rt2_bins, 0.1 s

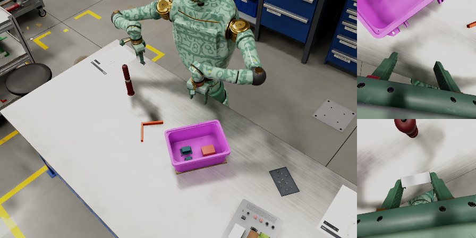R 339 -271 252, 0 1 -100, -51 -86 -1, 56. L 430 189 218, 0 0 -100, 0 -100 0, 75. Base. Camera 1483 828 1521, -52 -39 -76, -54 84 -6

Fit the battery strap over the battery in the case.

0 128 128 128 128 128 128 131 128 128 128 128 128 128 80 133 150 129
